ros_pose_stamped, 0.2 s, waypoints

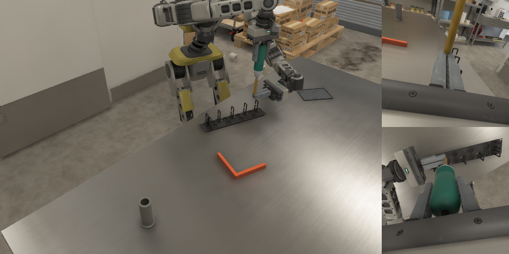R 504 0 1065, 1 0 -100, 1 -100 0, 36. L 504 10 890, 3 -100 -5, -100 -3 0, 2. Base. Camera 1400 -678 1590, -72 32 -62, 40 92 0
right_pose: {position: {x: 0.5043, y: 0.0001, z: 1.0652}, orientation: {x: 1.000, y: 0.003, z: 0.003, w: 0.001}}
right_gripper: {position: 0.0360}
left_pose: {position: {x: 0.5044, y: 0.0096, z: 0.8895}, orientation: {x: 0.519, y: -0.504, z: 0.495, w: 0.482}}
left_gripper: {position: 0.0018}
base: {forward: 0.0000, left: 0.0000, turn_left: 0.000}

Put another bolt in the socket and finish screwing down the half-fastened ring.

right_pose: {position: {x: 0.5040, y: 0.0003, z: 1.0625}, orientation: {x: 1.000, y: 0.002, z: 0.002, w: -0.002}}
right_gripper: {position: 0.0261}
left_pose: {position: {x: 0.5039, y: 0.0087, z: 0.8908}, orientation: {x: 0.505, y: -0.489, z: 0.513, w: 0.492}}
left_gripper: {position: 0.0000}
base: {forward: -0.0001, left: 0.0000, turn_left: 0.000}
